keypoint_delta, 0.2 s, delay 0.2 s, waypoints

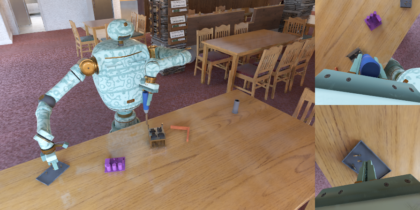R -571 890 834, 1 100 1, 52 0 -86, 3. L -80 632 1073, -22 94 -26, -77 0 64, 32. Base. Camera 930, -1 52 85, 100 2 0

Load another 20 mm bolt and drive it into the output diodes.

R534482511548492525529496528 L471462458524500477475500518 B500500500
